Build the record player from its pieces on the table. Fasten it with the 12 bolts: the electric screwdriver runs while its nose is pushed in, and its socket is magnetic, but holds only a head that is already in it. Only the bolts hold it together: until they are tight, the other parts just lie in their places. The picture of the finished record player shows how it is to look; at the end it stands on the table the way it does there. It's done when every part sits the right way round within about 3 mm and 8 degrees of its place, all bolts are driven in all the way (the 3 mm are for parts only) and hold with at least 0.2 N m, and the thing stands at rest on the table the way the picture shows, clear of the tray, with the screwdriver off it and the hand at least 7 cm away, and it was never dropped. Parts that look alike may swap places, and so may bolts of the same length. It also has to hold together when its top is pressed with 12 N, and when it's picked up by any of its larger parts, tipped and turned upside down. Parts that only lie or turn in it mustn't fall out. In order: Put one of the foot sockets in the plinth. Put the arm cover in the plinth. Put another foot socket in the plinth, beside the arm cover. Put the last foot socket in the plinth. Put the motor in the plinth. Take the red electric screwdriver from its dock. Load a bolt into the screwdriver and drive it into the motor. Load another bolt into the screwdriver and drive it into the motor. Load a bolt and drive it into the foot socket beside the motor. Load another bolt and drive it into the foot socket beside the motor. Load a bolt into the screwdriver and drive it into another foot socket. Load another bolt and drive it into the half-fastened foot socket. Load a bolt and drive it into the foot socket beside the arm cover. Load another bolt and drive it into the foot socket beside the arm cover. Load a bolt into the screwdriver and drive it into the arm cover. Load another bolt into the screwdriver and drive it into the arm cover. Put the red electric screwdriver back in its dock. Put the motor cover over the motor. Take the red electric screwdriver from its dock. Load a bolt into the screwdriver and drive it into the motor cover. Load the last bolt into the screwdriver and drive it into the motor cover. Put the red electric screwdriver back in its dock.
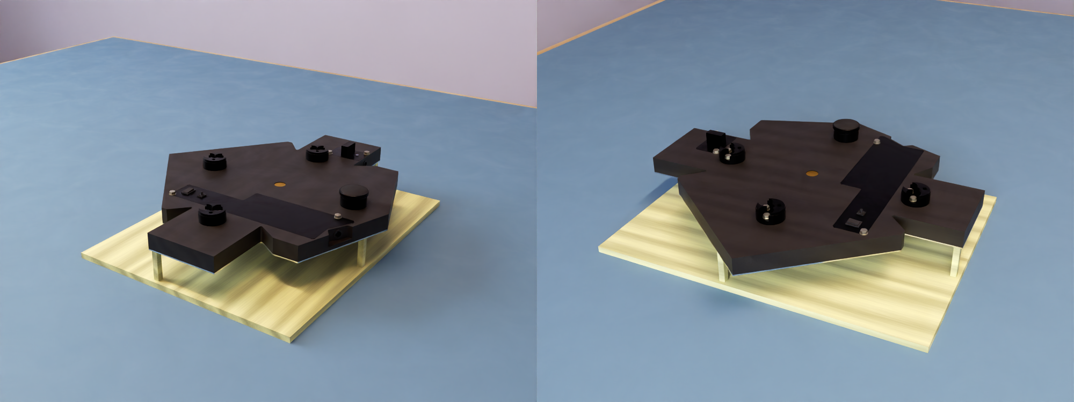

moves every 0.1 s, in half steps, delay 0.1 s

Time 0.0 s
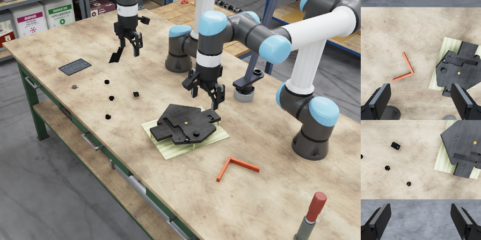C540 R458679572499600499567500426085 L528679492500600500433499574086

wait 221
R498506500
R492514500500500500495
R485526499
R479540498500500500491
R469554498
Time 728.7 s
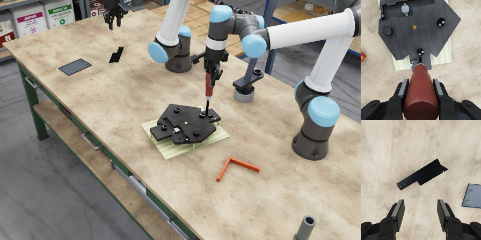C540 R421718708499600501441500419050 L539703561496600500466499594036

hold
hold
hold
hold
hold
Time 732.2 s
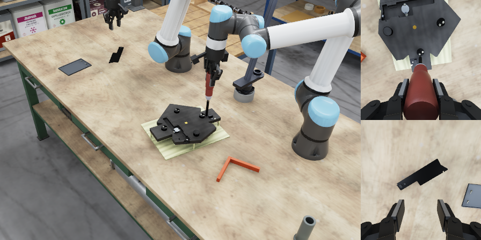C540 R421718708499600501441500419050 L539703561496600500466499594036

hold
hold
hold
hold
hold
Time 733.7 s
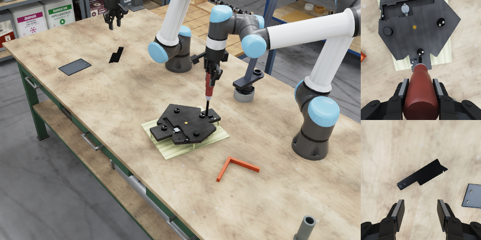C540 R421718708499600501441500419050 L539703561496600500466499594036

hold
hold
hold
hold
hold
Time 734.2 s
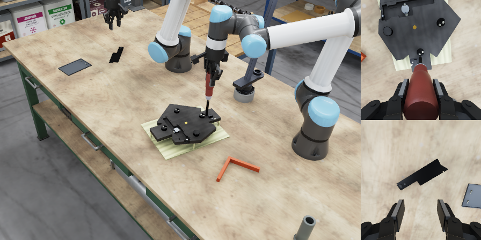C540 R421718708499600501441500419050 L539703561496600500466499594036

hold
hold
hold
hold
hold
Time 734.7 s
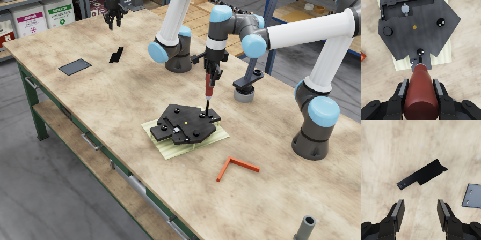C540 R421718708499600501441500419050 L539703561496600500466499594036

hold
hold
L500500500
L500492500
L500480500
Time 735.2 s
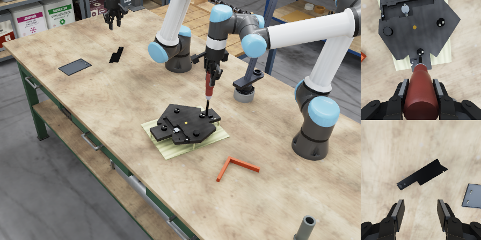C540 R421718708499600501441500419050 L539702561496600500466499594036

L502464498
L505446487500498500500
L513446475500494500500
L520452461500490500500
L527460445500486500500
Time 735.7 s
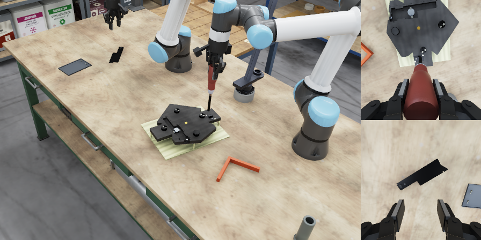C540 R421718708499600501441500419050 L542692557495600500463498593036

L534472429500484500500
L540482420500482498500
L545488415500478498500
L547490412498478498500
L549490410498478498500
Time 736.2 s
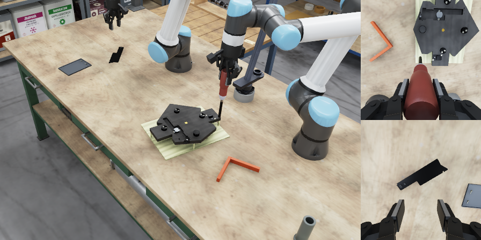C540 R421718708499600501441500419050 L552686537495600500448497585036

L548490408498476498500
L548492406498476498500
L548494406498478498500
L550494406500478498500
L550494408500478498500
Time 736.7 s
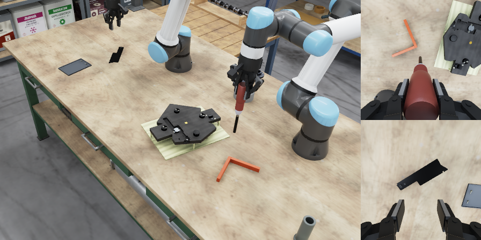C540 R421718708499600501441500419050 L565684512495600499431497573036

L548496408498478498500
L548496408498478498500
L548494406498478498500
L546494407498478498500
L546494407500476498500
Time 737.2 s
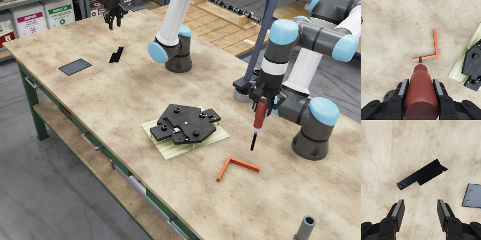C540 R421718708499600501441500419050 L576683490496600498419498559036

L546496409500476498500
L548492408498478498500
L548490406498478498500
L547490404500478500500
L546492407500478500500
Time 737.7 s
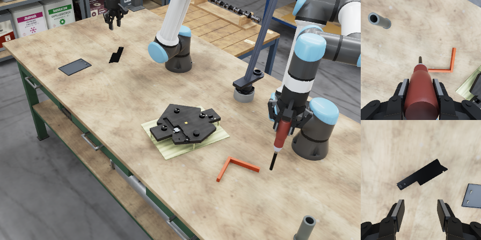C540 R421718708499600501441500419050 L590681462497600497408498539036

L548494406498478498500
L548496406498478498500
L548494406500476498500
L544494409500478498500
L542498416500480500500
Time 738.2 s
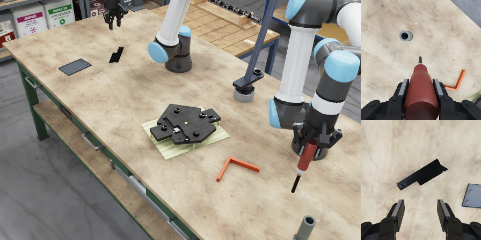C540 R421718708499600501441500419050 L603680437498600497402498518036

L539502424498482500500
L532508436498484498500
L523514452498488498500
L514518470
L507516486500496500500
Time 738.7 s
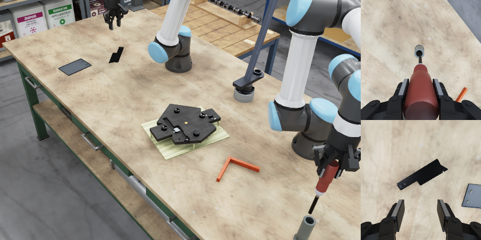C540 R421718708499600501441500419050 L611683420498600496400499505036

L503512495500498500500
L502510498
hold
hold
hold
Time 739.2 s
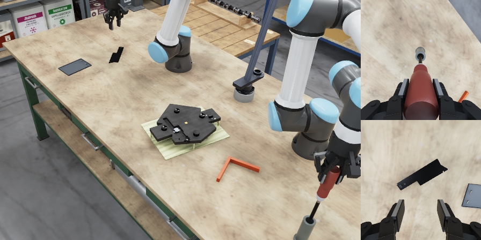C540 R421718708499600501441500419050 L612685419498600496400499504036

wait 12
L500500500
L500502500
L500506500
L500512500
L500520500
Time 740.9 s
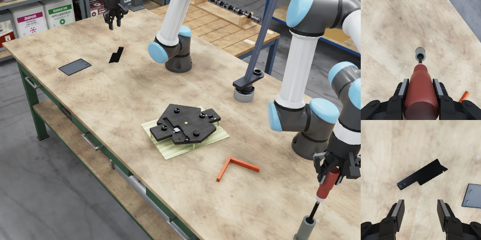C540 R421718708499600501441500419050 L612687419498600496400499504036

L500530500
L498540500
L498548500
L500552500
L500554500
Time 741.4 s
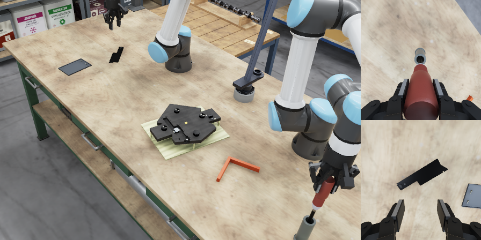C540 R421718708499600501441500419050 L612697419498600496400499504036

L500552502
L500548502
L500540500
L500530500
L500522500
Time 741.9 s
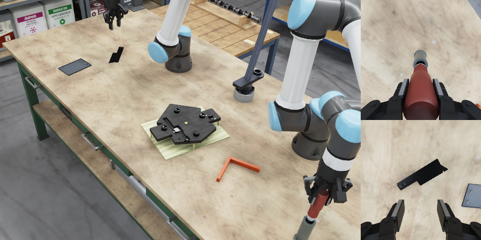C540 R421718708499600501441500419050 L612710419498600496400499504036

L500514500
L500510500
L500504500
L500502500
L500500502
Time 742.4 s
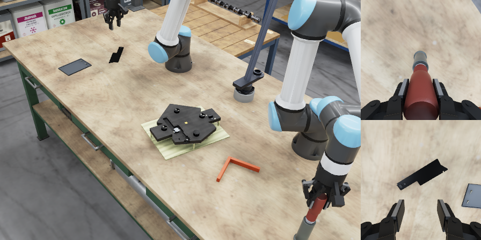C540 R421718708499600501441500419050 L612714419498600496400498504036

hold
hold
hold
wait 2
L500502500502500500522
hold
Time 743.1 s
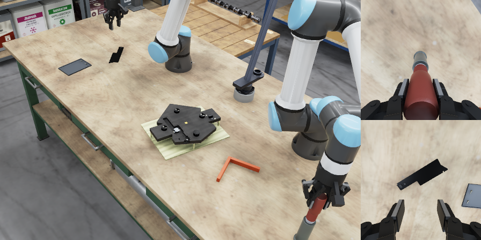C540 R421718708499600501441500419050 L612714419498600495400498504037

hold
hold
hold
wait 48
R500502500500502500500
R501510506500508500500
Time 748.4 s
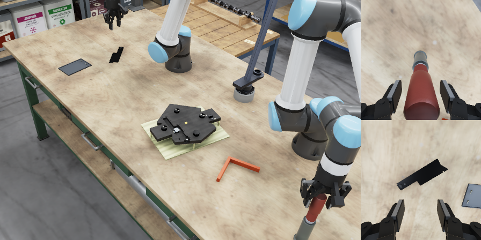C540 R421718708499600501441500419050 L612715419498600496400499504058

R502520512500518500500
R504534520502532500500
R504550530502546502495
R506568540502558502500
R506578546502566502500
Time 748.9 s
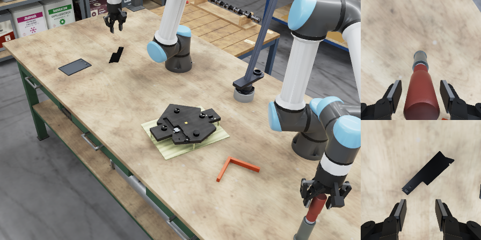C540 R422727713499600502421500439045 L612715419498600496400499504058

R506584546502570502500
R507580542503568504500
R506574538503560504500
R505564532502548502494
R503554524502534502500
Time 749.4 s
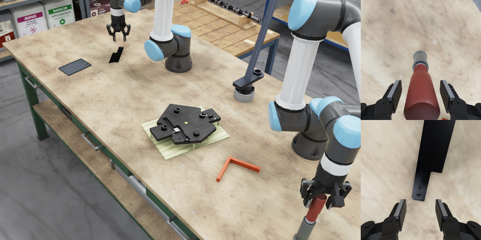C540 R423748725500600503400500494045 L612715419498600496400498504058

R502542512502520502500
R501528506502510502500
R500518502
R500510500
R500506500
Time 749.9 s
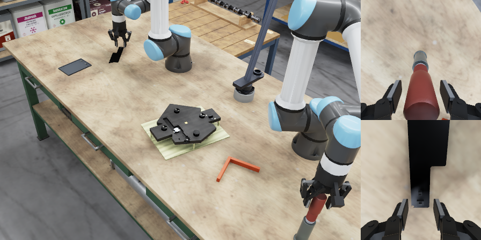C540 R424757727500600504400499508039 L612715419498600496400499504058

hold
hold
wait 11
R500504500
R500506500
R500508498500500498500
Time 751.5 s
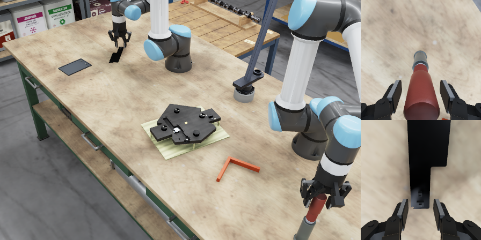C540 R424757727499600504400499508039 L612715419498600496400499504058

R500508500
R502506500
hold
R500500500
hold
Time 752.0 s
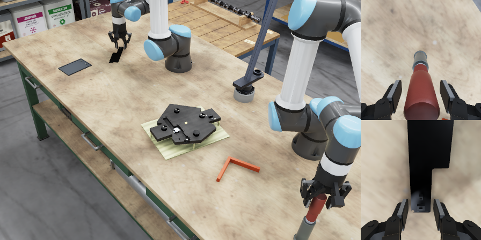C540 R424759727500600504400500508039 L612715419498600496400499504058

hold
hold
hold
hold
hold
hold
hold
hold
R500500500500500500461
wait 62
L500498500
R500496500 L500496500
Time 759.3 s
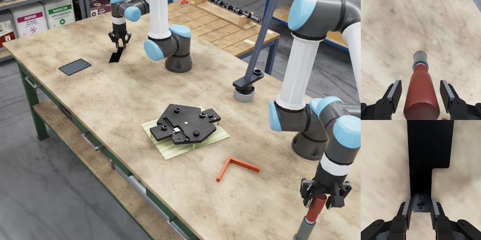C540 R424759727500600504400500508029 L612715419498600496400499504058

R500486500 L500488500
R502470500 L500476500
R503458495500500498500 L500460500
R507450484501500494500 L498446502500502500500
R511444473501500487500 L491438508498506500500
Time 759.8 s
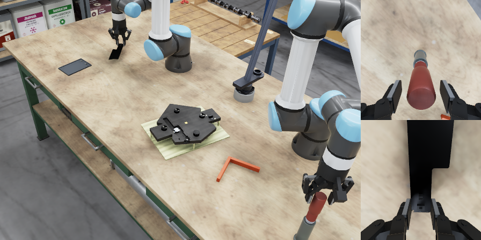C540 R425752726501600504400501508029 L612708419498600496400499504058

R518444457500500480500 L482438520494512499500
R525450442501498473500 L472446534491518498500
R531460424501498467500 L461460549487526499500
R537468413500498463500 L451476559485532499500
R540474410500498459500 L441488572483538497500
